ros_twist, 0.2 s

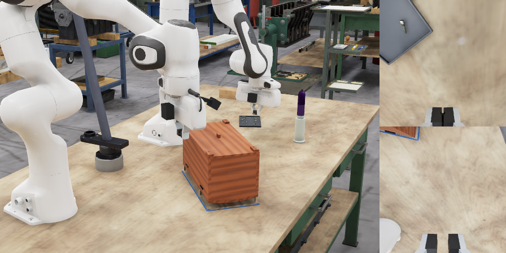R 466 -287 294, 0 0 -100, 82 -57 0, 12. L 317 600 90, -3 -12 -99, 98 -20 -1, 2. Camera 1131 -1455 757, -46 83 -32, 88 48 -1

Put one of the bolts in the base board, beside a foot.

right_twist: {linear: {x: 0.036, y: 0.237, z: -0.011}, angular: {x: 0.01, y: 0.00, z: 0.92}}
right_gripper: {position: 0.012}
left_twist: {linear: {x: 0.113, y: -0.181, z: 0.096}, angular: {x: -0.33, y: 0.05, z: 0.12}}
left_gripper: {position: 0.000}
